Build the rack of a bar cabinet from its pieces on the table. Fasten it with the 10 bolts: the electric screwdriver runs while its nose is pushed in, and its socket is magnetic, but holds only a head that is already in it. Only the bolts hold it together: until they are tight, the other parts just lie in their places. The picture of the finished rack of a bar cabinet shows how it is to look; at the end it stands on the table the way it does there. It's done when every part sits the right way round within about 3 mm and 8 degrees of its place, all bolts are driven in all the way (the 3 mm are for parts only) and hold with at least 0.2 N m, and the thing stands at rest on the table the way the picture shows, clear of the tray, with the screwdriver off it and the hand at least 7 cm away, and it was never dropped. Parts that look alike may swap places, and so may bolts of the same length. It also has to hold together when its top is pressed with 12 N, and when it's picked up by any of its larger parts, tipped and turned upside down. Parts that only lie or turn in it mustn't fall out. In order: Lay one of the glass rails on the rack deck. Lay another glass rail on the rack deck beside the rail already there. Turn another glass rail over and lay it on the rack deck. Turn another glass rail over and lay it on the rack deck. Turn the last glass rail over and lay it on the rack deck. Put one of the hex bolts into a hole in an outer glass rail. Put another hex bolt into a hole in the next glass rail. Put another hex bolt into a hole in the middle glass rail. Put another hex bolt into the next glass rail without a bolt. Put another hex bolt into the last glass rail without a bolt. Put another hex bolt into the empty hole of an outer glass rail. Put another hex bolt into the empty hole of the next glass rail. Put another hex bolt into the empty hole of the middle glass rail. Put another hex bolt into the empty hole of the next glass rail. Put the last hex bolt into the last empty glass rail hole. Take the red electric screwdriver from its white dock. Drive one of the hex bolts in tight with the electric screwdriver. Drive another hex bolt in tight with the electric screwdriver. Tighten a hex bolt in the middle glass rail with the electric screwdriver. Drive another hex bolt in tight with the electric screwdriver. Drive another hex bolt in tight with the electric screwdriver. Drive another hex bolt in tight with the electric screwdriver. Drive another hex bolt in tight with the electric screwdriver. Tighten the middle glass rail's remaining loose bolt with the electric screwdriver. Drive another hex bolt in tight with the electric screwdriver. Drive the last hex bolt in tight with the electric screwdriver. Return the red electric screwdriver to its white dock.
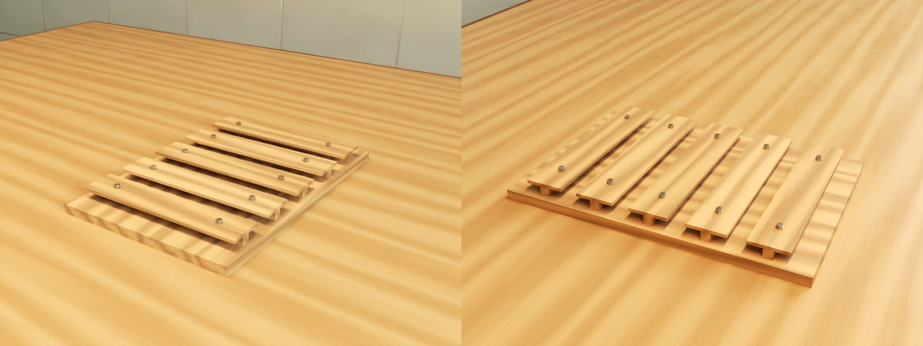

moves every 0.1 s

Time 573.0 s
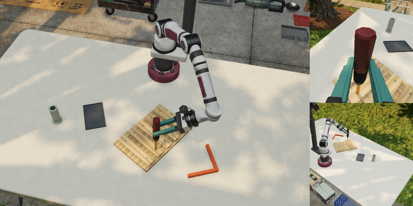C550 R502766435409541494494502600028

R500503500
hold
hold
hold
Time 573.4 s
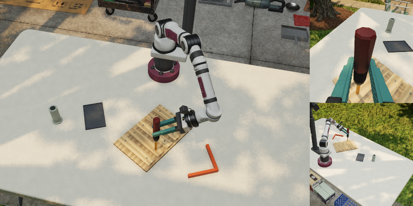C550 R502766435409541494494502600028

hold
hold
hold
R499503500
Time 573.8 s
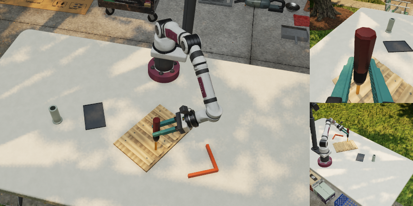C550 R502766435409541494494502600028

hold
hold
R500503501
hold
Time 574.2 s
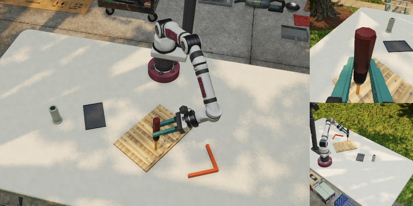C550 R502766435409541494494502600028

hold
R499503500
hold
hold
